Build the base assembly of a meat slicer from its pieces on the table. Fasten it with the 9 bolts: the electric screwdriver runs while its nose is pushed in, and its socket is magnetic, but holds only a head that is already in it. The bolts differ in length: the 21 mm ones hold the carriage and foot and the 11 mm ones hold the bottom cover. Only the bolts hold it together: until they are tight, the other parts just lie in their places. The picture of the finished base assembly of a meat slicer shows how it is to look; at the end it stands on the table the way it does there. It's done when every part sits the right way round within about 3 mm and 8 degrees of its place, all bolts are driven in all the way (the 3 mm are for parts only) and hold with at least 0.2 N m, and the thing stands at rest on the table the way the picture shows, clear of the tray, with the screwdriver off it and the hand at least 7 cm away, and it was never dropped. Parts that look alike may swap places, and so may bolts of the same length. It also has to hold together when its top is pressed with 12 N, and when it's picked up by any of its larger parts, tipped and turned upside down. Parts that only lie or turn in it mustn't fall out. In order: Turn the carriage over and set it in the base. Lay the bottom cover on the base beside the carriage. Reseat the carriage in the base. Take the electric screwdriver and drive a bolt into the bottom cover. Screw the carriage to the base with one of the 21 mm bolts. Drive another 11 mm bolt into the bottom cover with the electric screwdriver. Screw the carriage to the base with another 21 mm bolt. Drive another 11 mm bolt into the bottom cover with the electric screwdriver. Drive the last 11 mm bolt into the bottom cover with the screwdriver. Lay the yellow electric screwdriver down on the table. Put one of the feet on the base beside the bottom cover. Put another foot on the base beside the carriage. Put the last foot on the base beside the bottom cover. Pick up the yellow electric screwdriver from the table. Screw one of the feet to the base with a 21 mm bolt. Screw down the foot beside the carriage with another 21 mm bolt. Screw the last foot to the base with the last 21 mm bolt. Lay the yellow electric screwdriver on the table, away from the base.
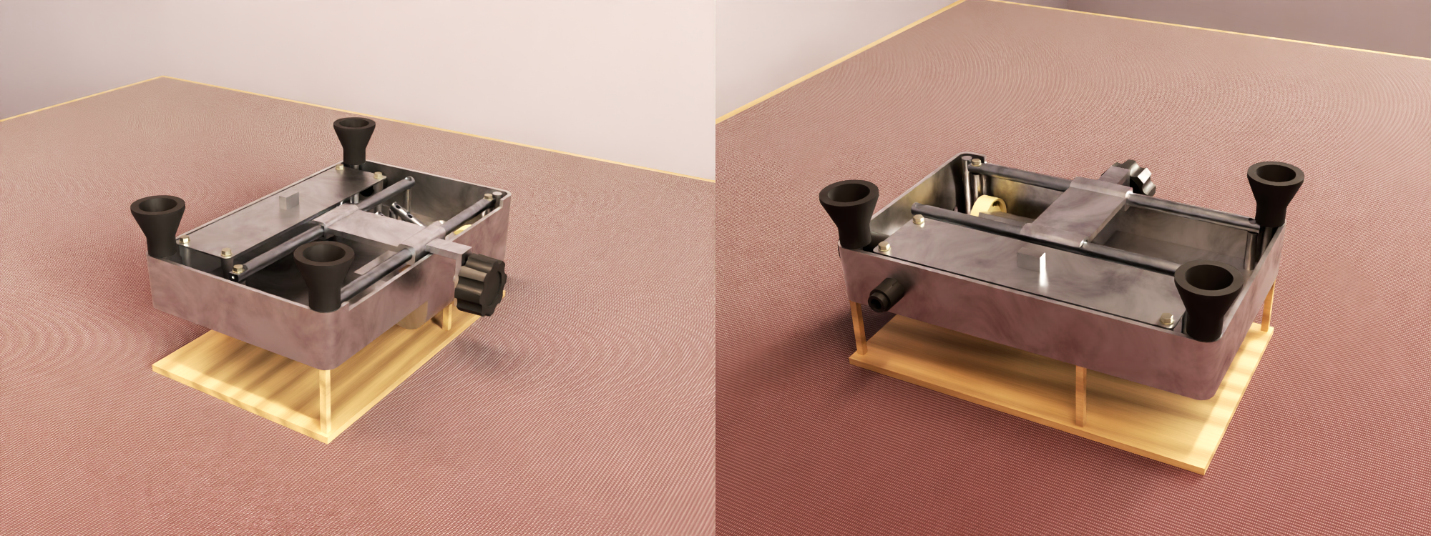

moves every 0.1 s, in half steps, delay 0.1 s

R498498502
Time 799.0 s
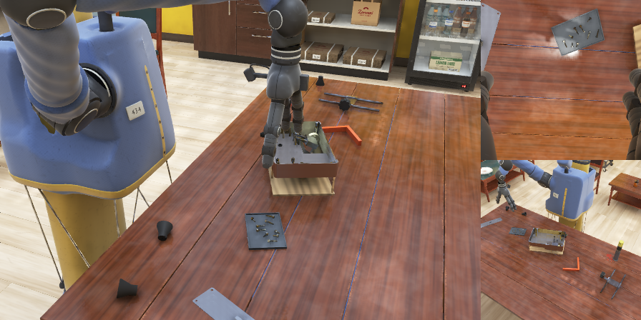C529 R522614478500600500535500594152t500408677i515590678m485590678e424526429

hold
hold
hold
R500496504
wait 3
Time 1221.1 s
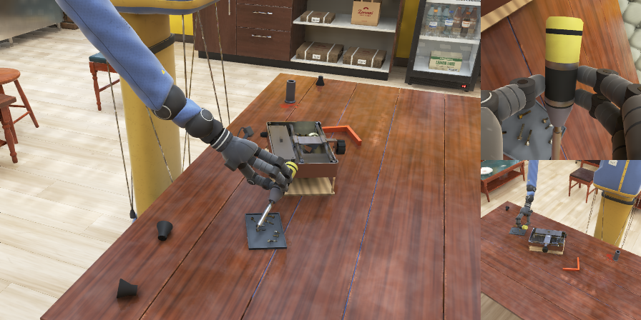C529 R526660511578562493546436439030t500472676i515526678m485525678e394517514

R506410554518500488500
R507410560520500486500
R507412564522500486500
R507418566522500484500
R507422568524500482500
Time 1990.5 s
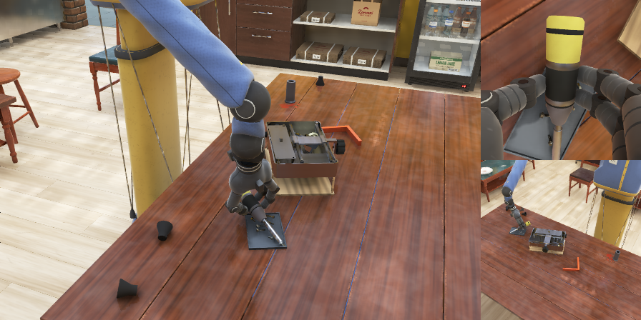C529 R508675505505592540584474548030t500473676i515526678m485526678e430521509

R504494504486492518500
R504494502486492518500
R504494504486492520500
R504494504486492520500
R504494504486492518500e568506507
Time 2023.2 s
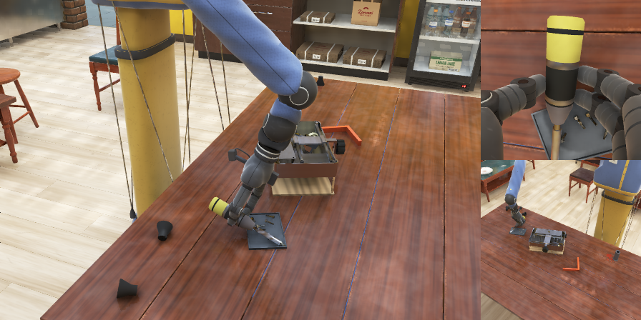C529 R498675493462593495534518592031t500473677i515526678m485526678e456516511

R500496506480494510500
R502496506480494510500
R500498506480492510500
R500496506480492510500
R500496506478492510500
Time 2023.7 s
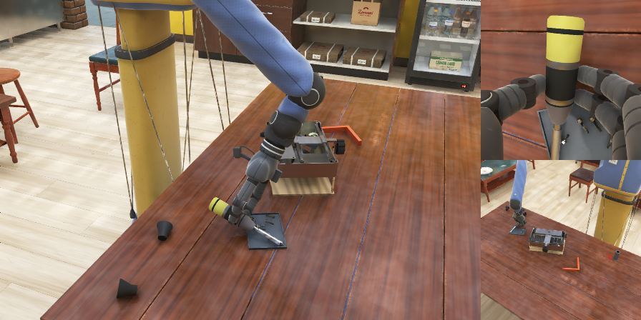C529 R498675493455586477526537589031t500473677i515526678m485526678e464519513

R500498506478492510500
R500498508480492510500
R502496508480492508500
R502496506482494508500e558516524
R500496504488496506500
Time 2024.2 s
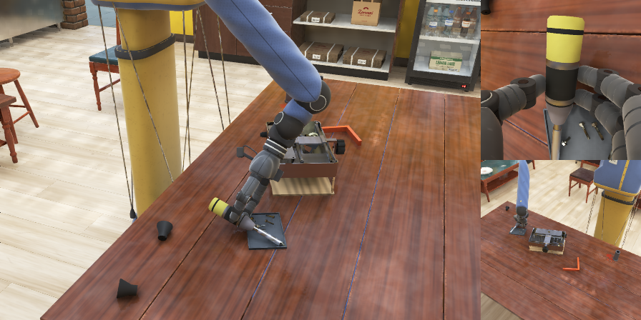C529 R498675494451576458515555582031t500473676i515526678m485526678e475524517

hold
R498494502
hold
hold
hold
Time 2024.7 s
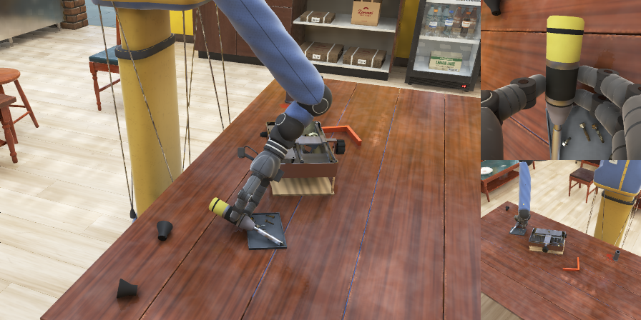C529 R498675494450573453512560579031t500473676i515526678m485526678e481524519

hold
hold
hold
hold
hold
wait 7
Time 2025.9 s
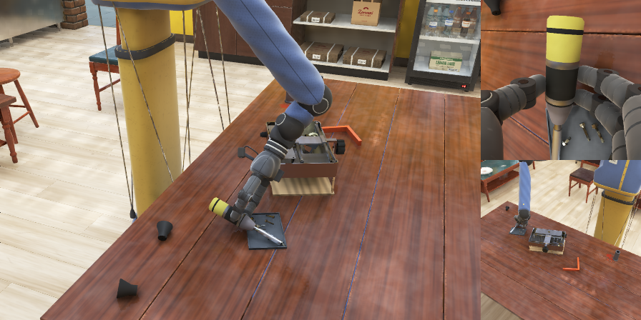C529 R498675494450573453512560579031t500473676i515526678m485526678e481524519

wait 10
R500494504498502500500
R506496514498512500500
R512498524502524500500
R510494518512522494500
R502492506524516486500
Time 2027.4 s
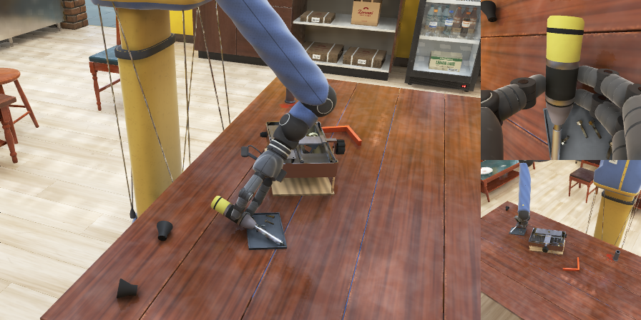C529 R499676496446573458519559578031t500473676i515526678m485526678e483526520

R494490498530514482500
R494490496532514480500
R496488496532514480500e430478477
R498490496532514480500
R500490496532512480500
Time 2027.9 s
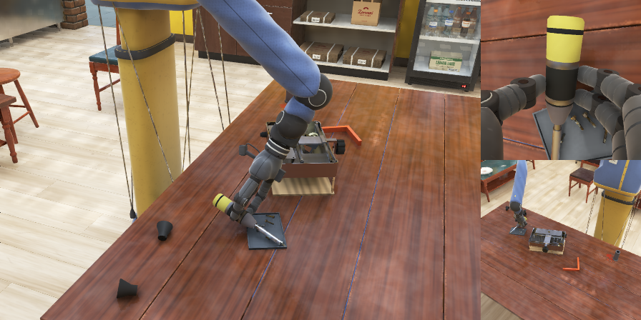C529 R500675497454588485537534586031t500473677i515526678m485526678e465520513

R496492496532512480500
R494494496534514478500
R494494496534514478500
R494494496532514480500
R494494498530512480500
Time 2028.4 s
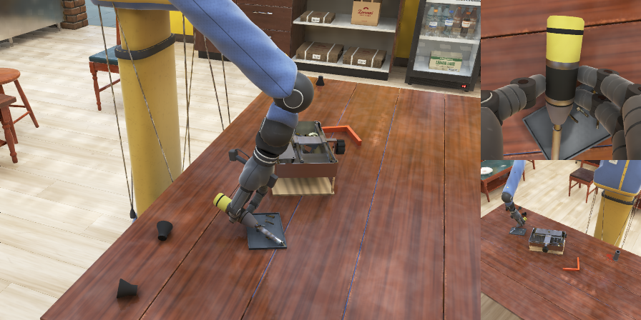C529 R500674496471594517551500586031t500473677i515526678m485526678e449518510

R496494498520508486500
R498496500
R502496502
R502494500
R502494500494498504500
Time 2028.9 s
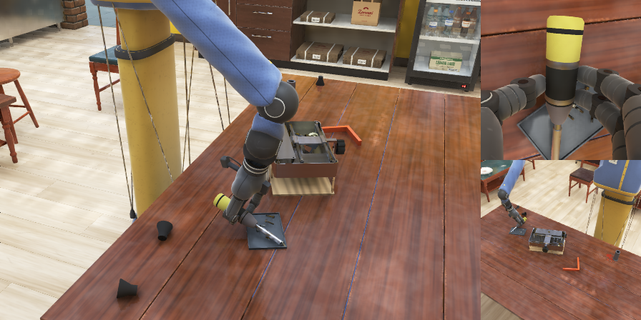C529 R500675496482593532555483582031t500473677i515526678m485526678e445519510

R502494502486494508500e532498502
R504494506480492510500
R504494506480492512500
R502494506480492512500
R502496506480492512500
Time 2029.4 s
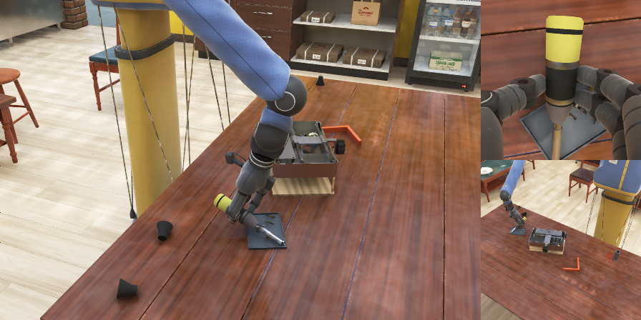C529 R500675496474594520552496585031t500473677i515526678m485526678e449518510

R502494506480494512500
R502494506480494512500
R502494506480492512500
R502496506480492512500
R502496506480492512500
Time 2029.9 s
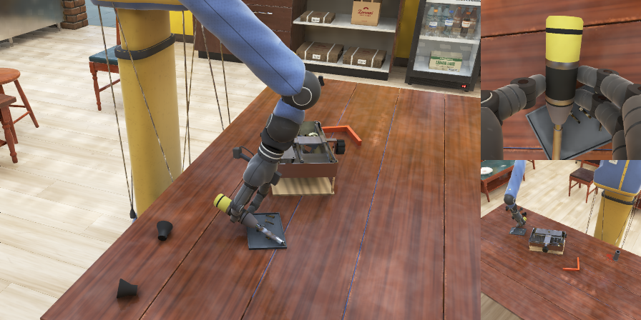C529 R500675496463593501545517588031t500473677i515526678m485526678e456518511

R500496504480492514500
R500496506480492512500
R500496506480494512500m500483494e556514516
R500496506480494512500
R502496506480492512500
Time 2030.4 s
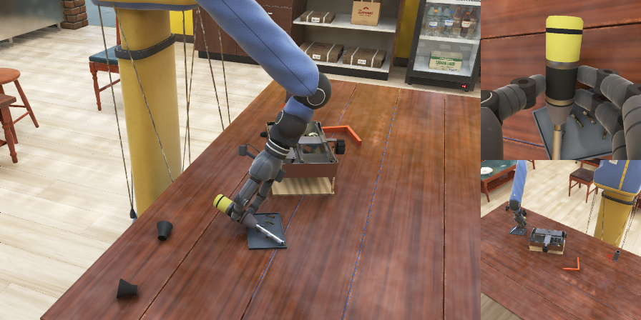C529 R500675497454587483536536586031t500473677i515526678m485526678e467520514

R500498506480492512500
R500498508480494512500
R498498506480494512500
R502498506480492512500
R502498504486494508500
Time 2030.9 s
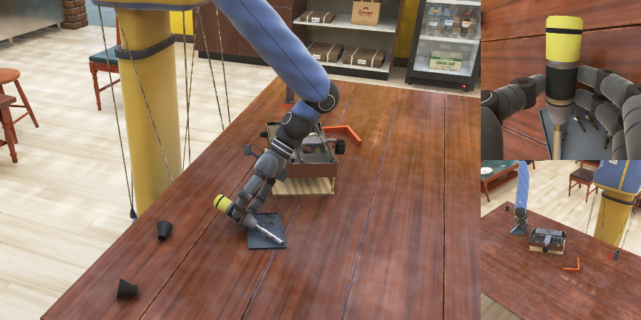C529 R500675497447577465525554580031t500473677i515526678m485526678e480524518

hold
R498494502
hold
hold
hold
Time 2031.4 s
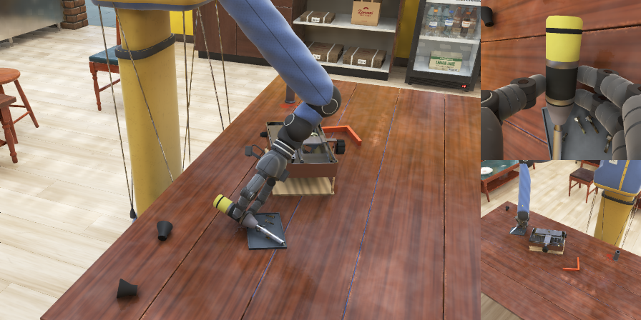C529 R501676497445573459521560577031t500473677i515526678m485526678e484527520

hold
hold
hold
hold
hold
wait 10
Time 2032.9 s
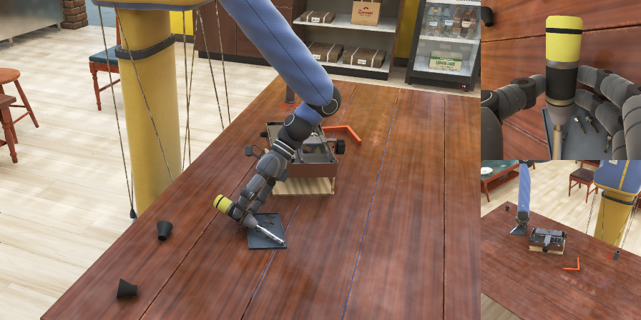C529 R501676497445573459521560577031t500473677i515526678m485526678e484527520

hold
hold
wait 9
R498492504
R494488506
R490482504500500502500
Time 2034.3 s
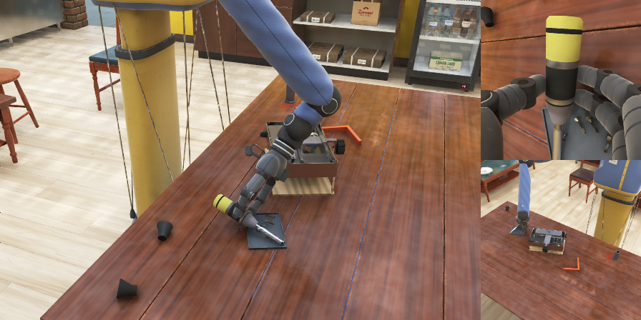C529 R500675497445573459521560577031t500473677i515526678m485526678e484526520

R488478500500498502500
R488474492502494504500
R488474484502488506500
R488476482502486506500
R488480484502488504500e494488496
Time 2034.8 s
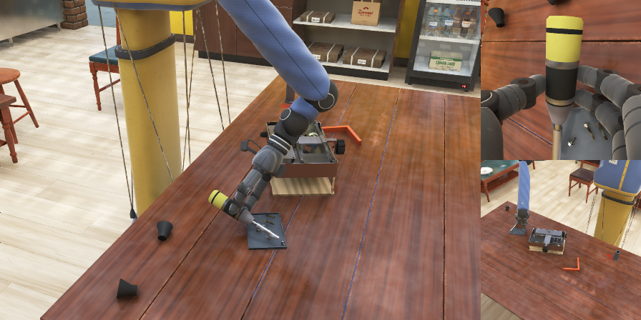C529 R498670494445571456514559579031t500473677i515526678m485526678e481523519

R492484490502492504500
R498488498
hold
hold
hold
hold
Rt500521492
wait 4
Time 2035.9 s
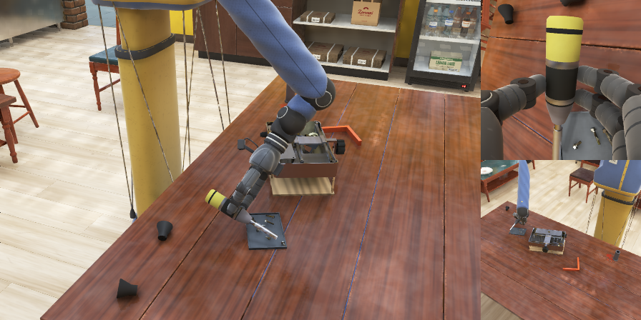C529 R496668492446571455509558581031t500473676i515526678m485526678e480521518

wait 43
R500494504500500498500
R498492514500504494500
R496490530502510488500
R494486546504516482500
R494482556504522478500
R497484562506524476500
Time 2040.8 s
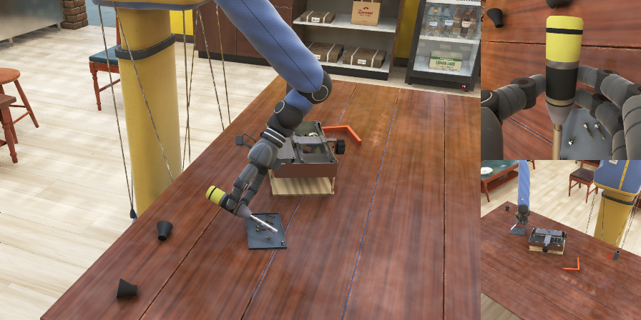C529 R496667498449576459519556580031t500473676i515526678m485526678e474518515

R497486566506526476500
R497488564506526476500
R497490560506528476500e442486486
R497490560506528476500
R497492562506528478500
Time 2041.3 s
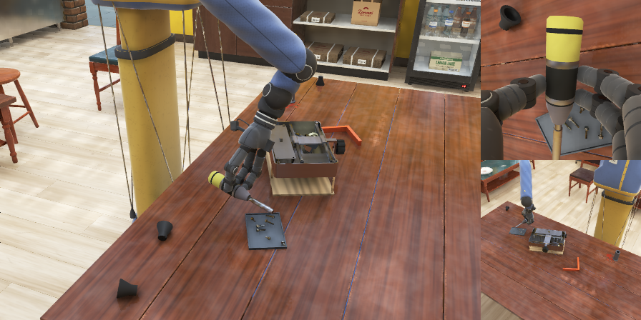C529 R496665514460587473549545574031t500473676i515526678m485526678e458514511

R497494564508530478500
R497496564508530478500
R497498562506530480500
R495502562506530480500
R495502562506530480500
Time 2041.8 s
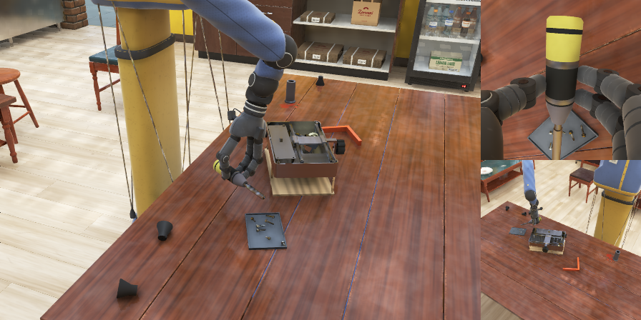C529 R495665531472595487575530559031t500473676i515526678m485526678e444513509

R493502564506530480500e454498496
R495502564506532480500
R495504562506532482500
R493506560506530482500
R495512560506528482500
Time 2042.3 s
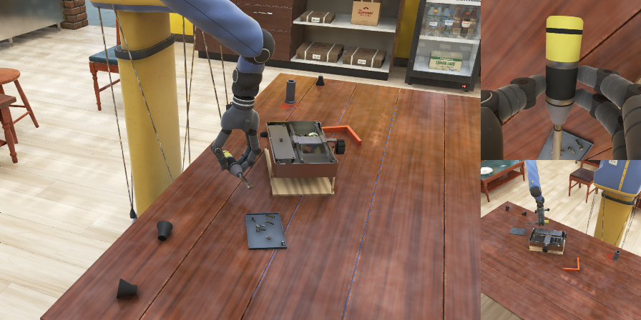C529 R495667547487599497592513536031t500473676i515526678m485526678e432514508

R492514554506526486500
R496514544504522488500
R498524530504514490500
R498534516502506494500e504512504
R500534506
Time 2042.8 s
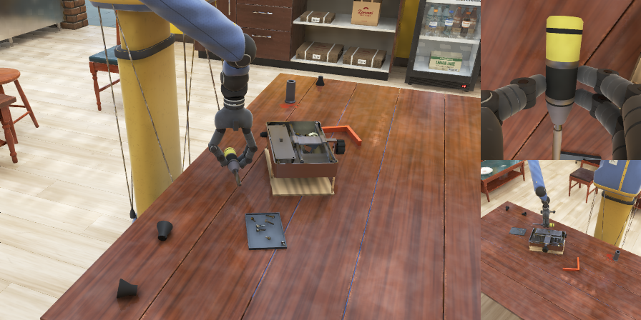C529 R494673560499600502599501516031t500473676i515526678m485526678e427517509

R502528504
R500516502
R498500502
hold
hold
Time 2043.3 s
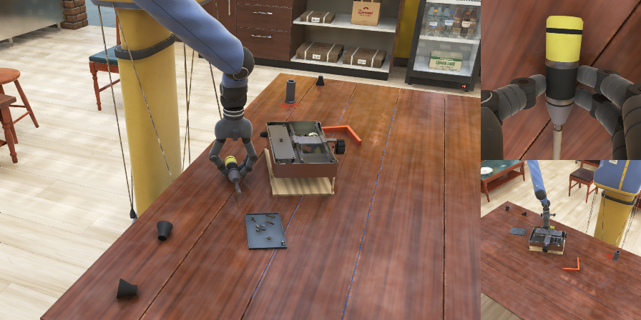C529 R495680560500600502599500515031t500473676i515526678m485526678e430520509

R500496502500502500500
R500496502
hold
R498498502
R498502504
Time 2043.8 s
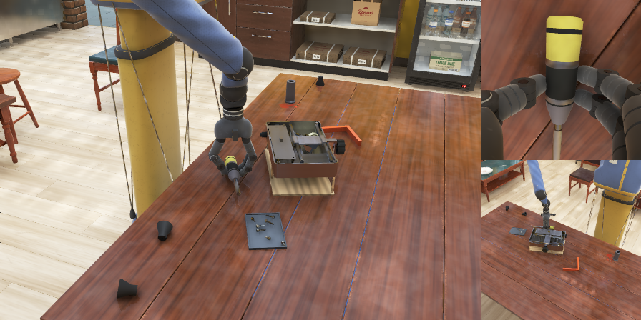C529 R495680560500600502599500514031t500473676i515526678m485526678e430520509

R500502504
R500502502
R500504502
R500504504
R500502504
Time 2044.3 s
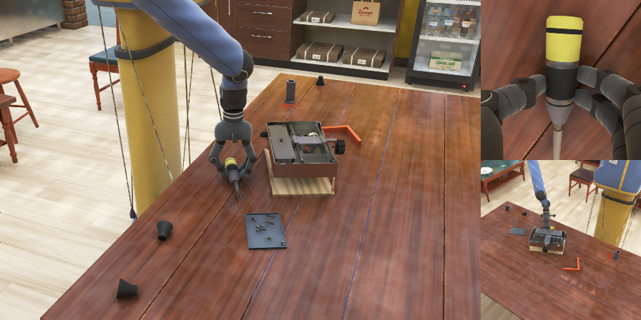C529 R495682560500600502599500514031t500473676i515526678m485526678e431521509

R498494502
hold
R500496502
hold
hold
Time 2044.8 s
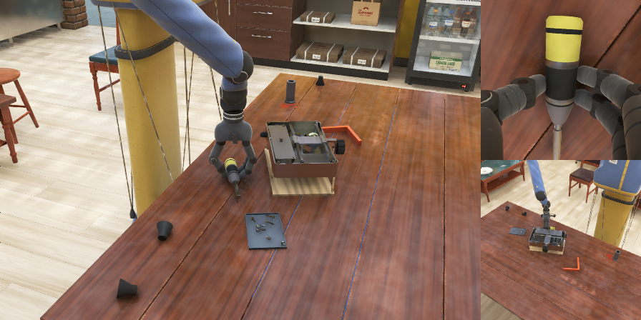C529 R495683561500600502599500514031t500473676i515526678m485526678e431521510

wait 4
R498496502t500512496i500490497m500491497
Rt500501500i500499500m500499500
Rt500499500i500501500m500501500
R500498502t500498500i500503500m500502500
R500498502t500497500i500504500m500503500
Rt500493500i500507500m500507500
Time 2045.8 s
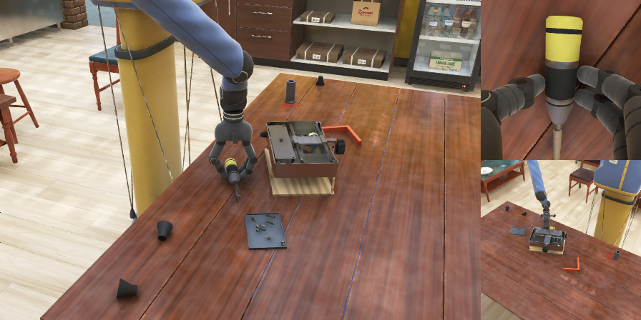C529 R495683561500600502599500514035t500470677i515528678m485528678e431521510

Rt500492500m500507500
Rt500495500
Ri500502500
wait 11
Rt500502500i500499500m500499500
R498500502t500503499i500498500m500498500
R496504502t500506498i500496499m500496499
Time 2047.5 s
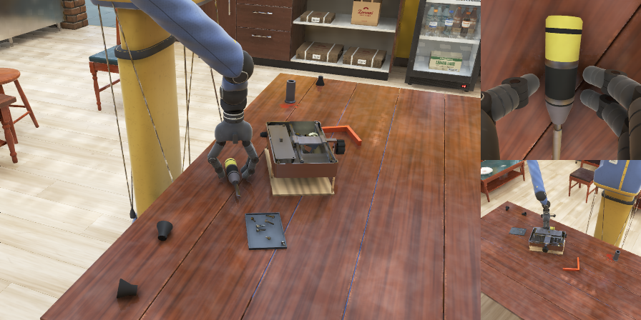C529 R495683561500600502599500514049t500463677i515535678m485535678e431521510

R496504504t500501500i500499500m500499500
hold
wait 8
Rt500502500i500499500m500498500
Rt500505500i500495500m500495500
Rt500505500
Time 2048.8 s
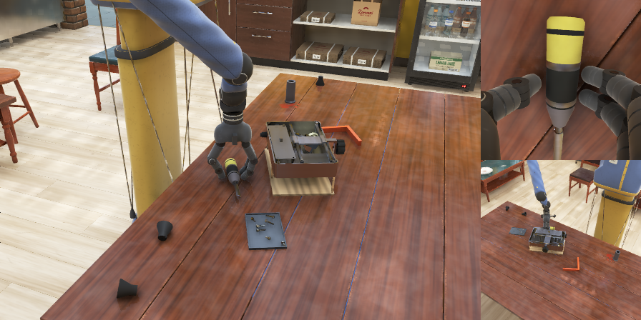C529 R494684561500600502599500514045t500465677i515533678m485534678e432522510

Rt500505500i500495500m500495500
Rt500505500i500495500m500495500
Rt500505500i500500501m500499500
Rt500502500i500499500m500499500
Rt500510497i500492498m500493498
Rt500517493i500485495m500486495
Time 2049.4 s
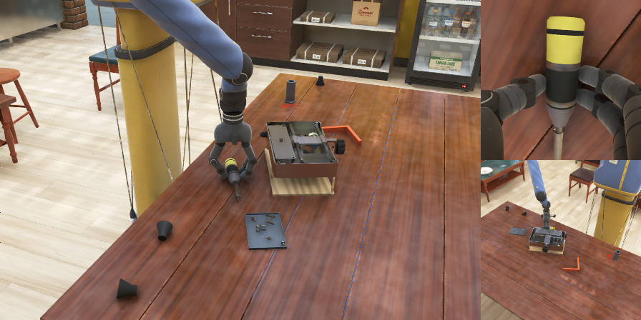C529 R494684561500600502599500514033t500473677i515528679m485529678e431522510

Rt500521491i500482494m500482494
Rt500520492
Rt500520492i500482494m500482494
Rm500482495
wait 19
Rt500520493
hold
hold
hold
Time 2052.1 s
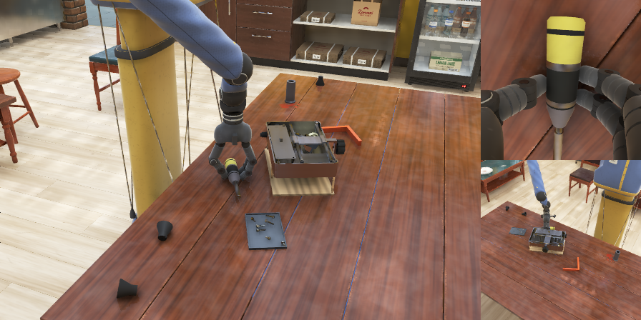C529 R494684561500600502599500514031t500474676i515527678m485527678e432522510

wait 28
Ri500482494
hold
R500486502
R500464502
R498444498504498498500
R496436494512494496500
R492440488520490496500
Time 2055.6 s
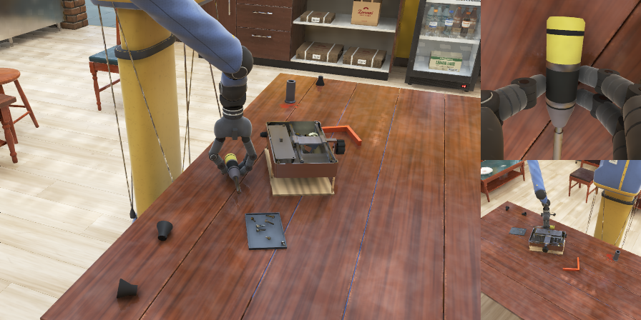C529 R494678560500600503599499515031t500474676i515527678m485527678e427519509

R490448486526486494500
R488458482530484492500
R488464476532484492500
R490466470534484492500
R494468468534484490500
